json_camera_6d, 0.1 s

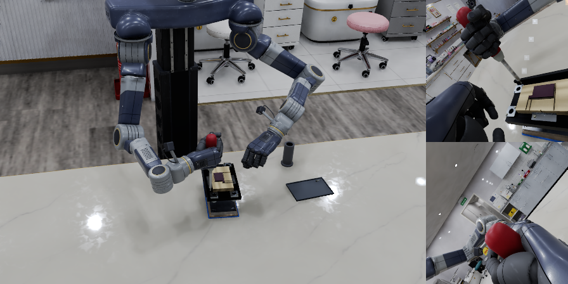R 11 -18 1564, 29 -63 72, 95 11 -28, 0, tips 35 62 103, 20 36 71, 6 36 68, -10 32 63, -22 31 60. L 127 89 1627, -23 90 38, 68 -13 72, 6, tips 17 -32 106, 18 -62 108, 6 -44 74, -10 -40 66, -21 -39 59. Base. Camera 1149, 2 -82 -57
{"right": {"position": [0.011, -0.018, 1.564], "rotation": [-0.097, -0.768, -0.633, 0.952, 0.114, -0.283], "gripper": 0.000, "thumb": [0.035, 0.062, 0.103], "index": [0.020, 0.036, 0.071], "middle": [0.006, 0.036, 0.068], "ring": [-0.010, 0.032, 0.063], "little": [-0.022, 0.031, 0.060]}, "left": {"position": [0.127, 0.089, 1.627], "rotation": [-0.698, -0.422, 0.578, 0.679, -0.134, 0.722], "gripper": 0.006, "thumb": [0.017, -0.032, 0.106], "index": [0.018, -0.062, 0.108], "middle": [0.006, -0.044, 0.074], "ring": [-0.010, -0.040, 0.066], "little": [-0.021, -0.039, 0.059]}, "base": [0.000, 0.000, 0.000]}

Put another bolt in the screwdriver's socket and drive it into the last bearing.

{"right": {"position": [0.013, -0.016, 1.564], "rotation": [-0.095, -0.772, -0.629, 0.952, 0.113, -0.283], "gripper": 0.000, "thumb": [0.034, 0.065, 0.102], "index": [0.023, 0.046, 0.055], "middle": [0.005, 0.045, 0.056], "ring": [-0.011, 0.044, 0.054], "little": [-0.022, 0.041, 0.048]}, "left": {"position": [0.127, 0.089, 1.627], "rotation": [-0.698, -0.422, 0.578, 0.679, -0.134, 0.722], "gripper": 0.006, "thumb": [0.017, -0.031, 0.106], "index": [0.018, -0.062, 0.108], "middle": [0.006, -0.044, 0.074], "ring": [-0.010, -0.040, 0.065], "little": [-0.021, -0.039, 0.059]}, "base": [0.000, 0.000, 0.000]}
